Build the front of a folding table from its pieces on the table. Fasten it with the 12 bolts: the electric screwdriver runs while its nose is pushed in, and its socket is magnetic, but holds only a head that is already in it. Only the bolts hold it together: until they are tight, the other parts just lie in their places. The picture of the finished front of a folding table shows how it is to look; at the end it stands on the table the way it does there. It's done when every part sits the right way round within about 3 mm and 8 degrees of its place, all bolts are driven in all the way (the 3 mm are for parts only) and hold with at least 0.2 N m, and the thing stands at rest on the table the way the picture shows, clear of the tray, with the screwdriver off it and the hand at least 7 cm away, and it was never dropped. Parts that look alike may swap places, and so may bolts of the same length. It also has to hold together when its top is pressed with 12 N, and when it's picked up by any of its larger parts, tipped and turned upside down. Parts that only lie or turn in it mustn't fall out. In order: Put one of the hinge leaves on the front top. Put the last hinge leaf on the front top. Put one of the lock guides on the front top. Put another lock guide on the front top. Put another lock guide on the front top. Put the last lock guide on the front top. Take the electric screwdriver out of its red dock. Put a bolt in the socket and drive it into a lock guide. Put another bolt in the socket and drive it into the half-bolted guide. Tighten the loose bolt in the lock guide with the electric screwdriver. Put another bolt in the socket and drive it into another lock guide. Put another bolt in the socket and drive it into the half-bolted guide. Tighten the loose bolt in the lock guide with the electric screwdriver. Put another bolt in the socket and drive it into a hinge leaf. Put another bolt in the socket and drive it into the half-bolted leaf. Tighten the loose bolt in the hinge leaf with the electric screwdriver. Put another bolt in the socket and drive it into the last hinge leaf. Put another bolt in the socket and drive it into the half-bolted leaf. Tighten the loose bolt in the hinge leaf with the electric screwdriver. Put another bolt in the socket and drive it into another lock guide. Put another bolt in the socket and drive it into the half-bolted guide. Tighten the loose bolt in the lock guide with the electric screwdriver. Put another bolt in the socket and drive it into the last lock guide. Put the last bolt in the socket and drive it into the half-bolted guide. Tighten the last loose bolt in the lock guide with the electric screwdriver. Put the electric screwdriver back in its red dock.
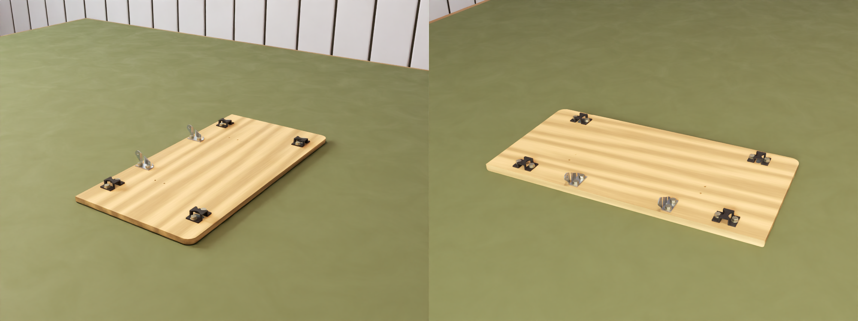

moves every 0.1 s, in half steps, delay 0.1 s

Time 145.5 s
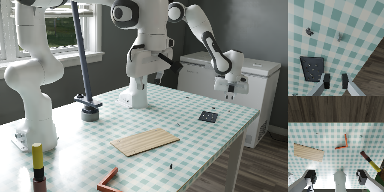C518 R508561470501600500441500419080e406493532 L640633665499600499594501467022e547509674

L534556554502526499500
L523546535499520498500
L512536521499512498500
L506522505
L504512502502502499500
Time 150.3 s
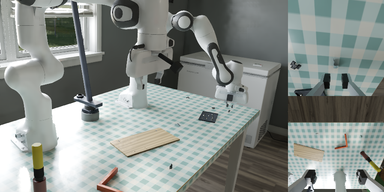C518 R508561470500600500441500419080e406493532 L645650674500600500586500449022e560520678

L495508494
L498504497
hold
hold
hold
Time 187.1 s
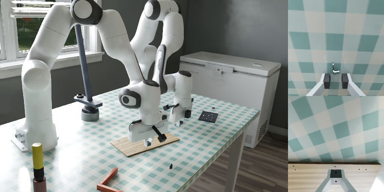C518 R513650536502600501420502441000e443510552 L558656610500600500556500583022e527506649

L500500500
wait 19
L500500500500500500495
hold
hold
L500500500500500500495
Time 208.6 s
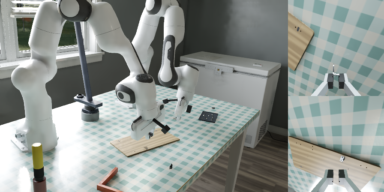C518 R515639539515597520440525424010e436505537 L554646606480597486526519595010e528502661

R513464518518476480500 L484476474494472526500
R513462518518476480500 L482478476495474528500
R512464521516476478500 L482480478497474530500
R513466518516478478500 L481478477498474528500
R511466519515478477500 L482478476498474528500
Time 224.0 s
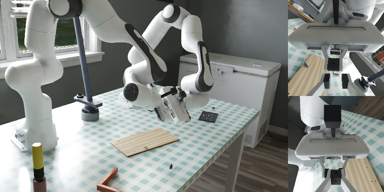C518 R531612566553543573541562433000e429501531 L527615568417500444457436563022e551516661

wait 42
R499498498 L501500502
R498498497 L504498502
R494496492500502500500 L509498506
R491496487498502504500 L514498509
R491498484498504511500 L522502516503500498504
R493510483495508521500 L530504528508500494500
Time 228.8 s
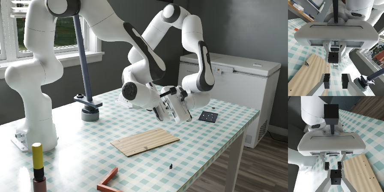C518 R530611564553545572539562432000e428500531 L529615570417501444457436563022e551515662

R497522482493510527500 L542510544515500489500
R500528483493512532500 L556516564521500485500
R500532483492514533500 L565520577525500480500
R502532486489516533500 L568522581526498479500
R505534489489518533500 L568522581526498479500
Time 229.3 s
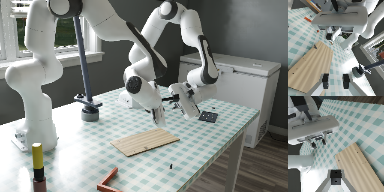C518 R529617559547562563514565426000e429501532 L542619585419520445448432552026e546509667

R504536492491518531500 L567524583526498479500
R505534494489520530500 L565522584526498479500
R505534494488520531500 L563522585526496479500
R505532494487520529500 L566522585528496477500
R506534491485522528500 L566524585528496477500
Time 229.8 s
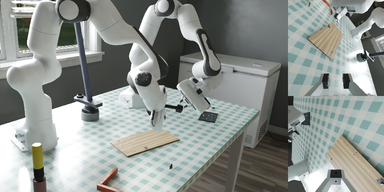C518 R531626556536580549481557420000e435504533 L560625607427547450434433533026e539504672

R505534494485522528500 L569524586525496477500
R504534492486524525500 L569524586525494477500
R503532490485524523500 L569522586525494477500
R503532490483524524500 L570524583525494477500
R504532492483524524500 L570526583527494476500
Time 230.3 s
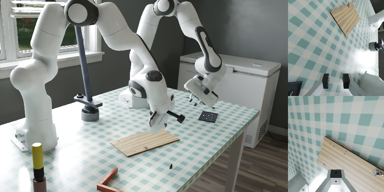C518 R532635554523592532452539421000e441508537 L577630630442571460420442514026e536501676

R503534493482524523500 L567524580527492476500e504500516
R503534493482526520500 L566522581524492475500
R503534493481526518500 L568524581524492475500
R501532492481524518500 L570526583524490475500
R501528494482520516500 L571526585523490474500
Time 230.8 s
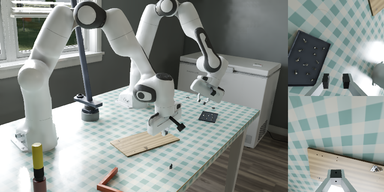C518 R533644552509599513429515431000e446513548 L595637652461588474409458496026e537502680

R501522494484518512500 L567526587523490474500
R500518497489514508500 L566528585521490475500
R502514499492510506500 L565530584521490475500
R500512500 L567532583520490473500
R498508501 L562534576520490473500
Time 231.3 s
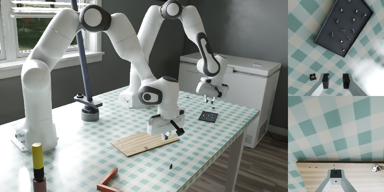C518 R533649551500600501420501440000e450517555 L612644675483598489404481481026e543505682

L552534566518492477500
L538532546513494483500
L525528529508496487500
L514522512506498491500
L505516504
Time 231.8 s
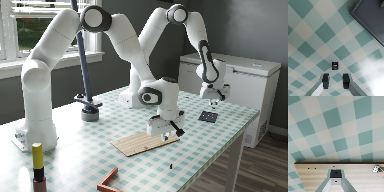C518 R533650551501600501420501440000e450518556 L623651688499600500404499474026e551511683

L500510500
L498506501
hold
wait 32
L500502500
L500510500
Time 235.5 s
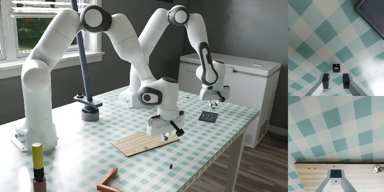C518 R533650551501600501420501440000e450518556 L623653688500600501404500473026e553513682

L498520501500498500500
L498520501
L498510501
hold
hold
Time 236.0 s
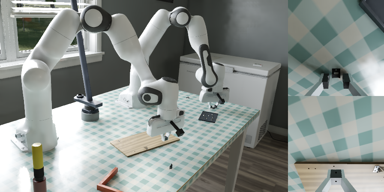C518 R533650551501600501420501440000e450518556 L623656688500600501404500473026e555515682

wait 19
L500500500500500500495
hold
hold
L500500500500500500495
hold
L500500500500500500495
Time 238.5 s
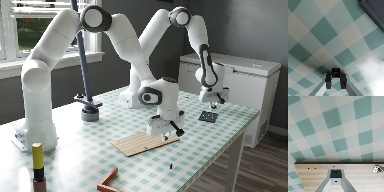C518 R533650551501600501420501440000e450518556 L623656688500600501404500473016e555515682

hold
L500502500500500500495
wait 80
R500502500
R500510500e507504490
R499518498501500502500e514508475
R500520497e515508470
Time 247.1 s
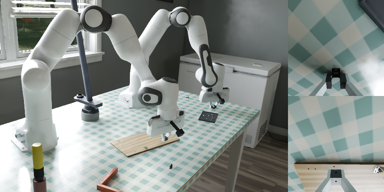C518 R533650551501600501420501440000e451518555 L623656688500600501404500473015e555515682

R502514499
hold
hold
hold
hold
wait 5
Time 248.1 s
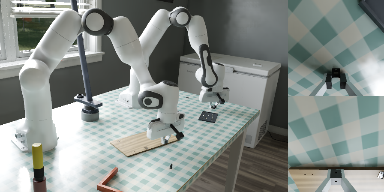C518 R533653551500600501420501440000e453520551 L623656688500600501404500473015e555515682

hold
hold
hold
hold
hold
hold
hold
hold
hold
hold
hold
hold
R500502500501500502500
R500504500
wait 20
R500500500500500500514
R500500500500500500510
hold
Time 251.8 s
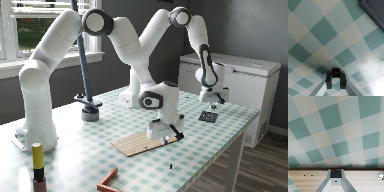C518 R533654551499600502420500440000e453520551 L623656688500600501404500473015e555515682

hold
hold
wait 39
R500498500 L500498500
R500494500 L500494500
R500486500 L500486497
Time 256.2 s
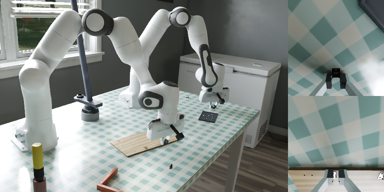C518 R533654551499600502420500440010e453520551 L623656688500600501404500473015e555515682

R500478500 L498478494500502500500
R495474489500502500500 L488474479500508500500
R487472472498506501521 L471472459500514500500
R474474443498510501500 L457476433500520500500
R460478420497514500500 L447482415500524500500
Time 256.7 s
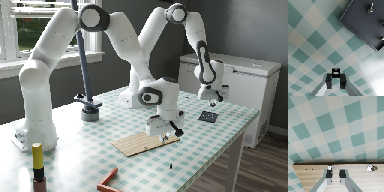C518 R532648548499600501419500442014e450516550 L620651684500600500402500478015e550510680

R451484405497516500500 L441488407500526500500
R451488407498516501500 L440490406498526501500
R452490406497516502500 L439490408500526503500
R451492407496516501500 L440490410501526502500
R450492406496516501500 L441492407500526500500
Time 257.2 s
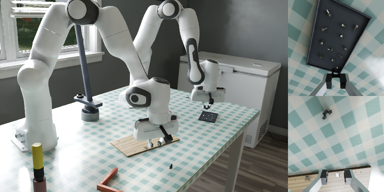C518 R519644523499600499411499455031e443510542 L603647658500600500400500503015e540505673

R450492406497516500500 L440496406498526501500
R451492405497516500500 L440496406498526501500
R452494406496518501500 L440494406500526500500
R451496405496518501500 L438496407500526500500
R451498405496516501500 L438498407498526501500
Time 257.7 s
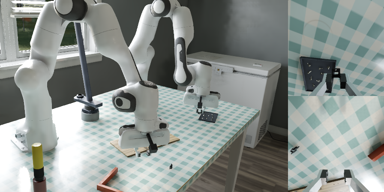C518 R506642498499600496405498469031e438506535 L587646633501600500404500527015e533502666

R452498402497516500500 L439498408498526501500
R453496403497516500500 L442498406498524501500
R452494402497516500500 L442496406500524500500e476504463
R453494403496516501500 L438498407500526500500
R451496405494516499500 L438498407499526498500
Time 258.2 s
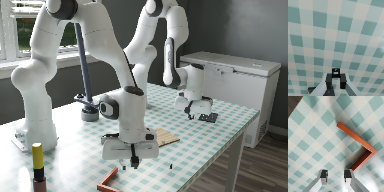C518 R494641471499600494401498483031e436506527 L572645608500600500412500548015e527502657

R451498405496516498500 L439500408498526501500e475510459
R450500403496518498500 L441502407498526501500
R453504403497518500500 L440504410500526500500
R454506405497516500500 L440508410499526498500e477518455
R451508407496516498500 L438508407499526498500
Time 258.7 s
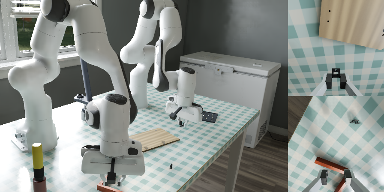C518 R481641446499600491400499498031e436508518 L556646584500600500426500567015e522505647

R456510418494514499500 L445508416500522500500
R464514432497512500500 L457508430500518500500e479520464
R476516453497508500500 L471512452497514500500
R485516472497506500500 L479514471497510500500
R496514491 L492514489
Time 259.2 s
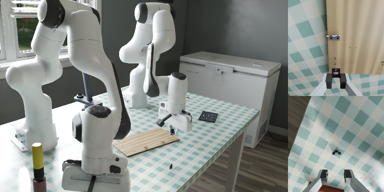C518 R472644428499599489400500509031e437513508 L544648565501600500439501579015e516511636

R498510497 L498510497
R500506500 L501506502500500500500
hold
hold
hold
hold
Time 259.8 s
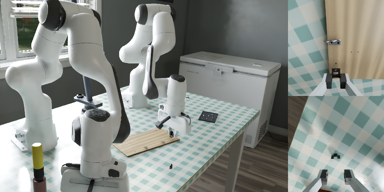C518 R471646427499599488400500510031e438515507 L544650565500600499440501580015e517512634

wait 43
L499508498
L499518498
L500524500502502499500
L500516500
hold
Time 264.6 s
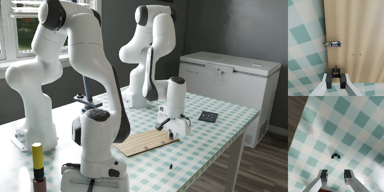C518 R471646427499599488400500510031e438515507 L544652564500600500440501580015e517514632

hold
hold
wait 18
L500502500500498497500
L500504500
hold
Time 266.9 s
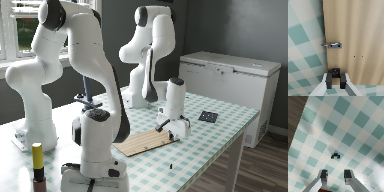C518 R471646427499599488400500510031e438515507 L543654564502600500440501580015e517515632

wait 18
L500500500500500500515
L500500500500500500510
hold
hold
hold
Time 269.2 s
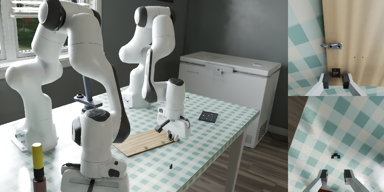C518 R471646427499599488400500510031e438515507 L544654564502600500440501580025e516515631

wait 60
R502502499
R500514497
R498534497e504518475
R498552497500498500500e501526460
R499550498502498499500
R501532502e496516474
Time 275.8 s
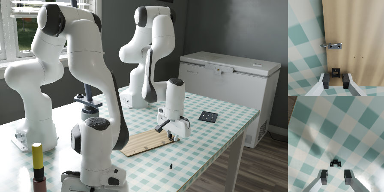C518 R471654427498599488400499509031e439518502 L544654564502600500440501580025e516515631

R502510499
hold
hold
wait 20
R500500500500500500495
hold
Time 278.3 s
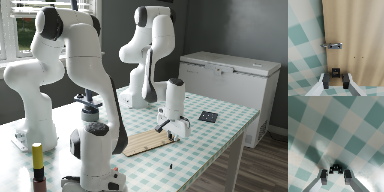C518 R471656427499599489400500509031e439520499 L544654564502600500440501580025e517515631

hold
R500500500500500500495
hold
R500500500500500500495
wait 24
L500498500
L500496500
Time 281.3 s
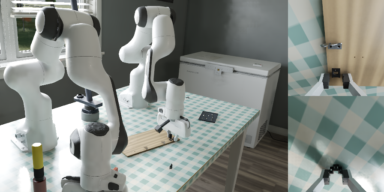C518 R471656427499599489400500509023e439520499 L544654564502600500440501580025e516515631

L500490500e488494504
L500484500
L502478503
L511474519500504500500
L524474540500508500500
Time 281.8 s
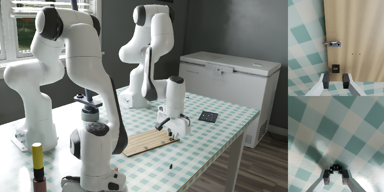C518 R471656427499599489400500509023e439520499 L544651565502600500440501580025e515513633

L541480564500512500500
L552488583501516502500
L557490590501516502500
L555492591500516500500
L557494592500516500500
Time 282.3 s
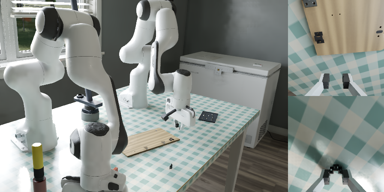C518 R471656427499599489400500509023e439520499 L553647580502600500449501586025e519506643

L558496594503516500500
L561498592503516500500
L558502591501516502500
L558500591500516500500
L555500591500516500500
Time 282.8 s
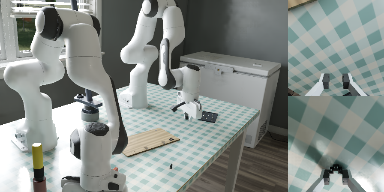C518 R471656427499599489400500509023e439520499 L569646607501600500464501593025e524503654

L554500592503516500500
L552502593503516500500
L548500594500516500500
L544500596500514500500
L544498599500514500500
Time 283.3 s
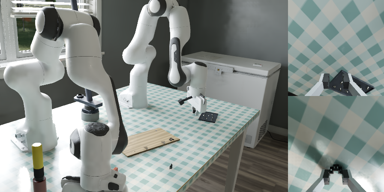C518 R471656427499599489400500509023e439520499 L583646631501600500480501598025e530501664

L542500600502516499500
L537500599502516499500
L530502599501516502500
L526500605500516500500
L521500605500516500500
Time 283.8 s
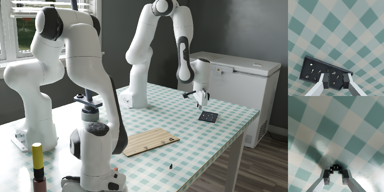C518 R471656427499599489400500509023e439520499 L593646658501600500495500600025e534501674

L516496604502516499500
L509496605503516500500
L503498606501514502500
L497500608500514500500
L492500609500516500500
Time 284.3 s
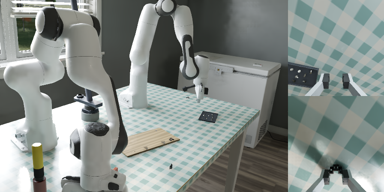C518 R471656427499599489400500509023e439520499 L596645686500600500511500599025e534500684

L488502607502516499500
L487504605502516499500
L484506605500516500500
L484508605501516502500
L485514599501514502500
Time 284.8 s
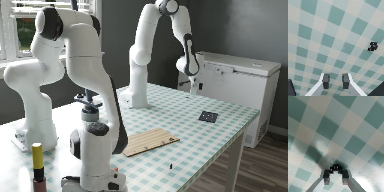C518 R471656427499599489400500509023e439520499 L593646714501600499527501596025e534501695

L487518585502512499500
L489522567500510500500
L493522542500508500500
L496520522
L499516508
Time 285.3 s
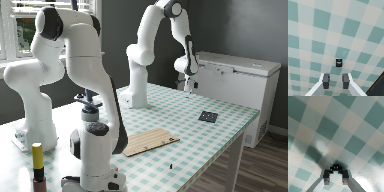C518 R471656427499599489400500509023e439520499 L589650734500600499538501593025e538505705

L501510504
L500506500
L502500499502500499500
hold
L500500500
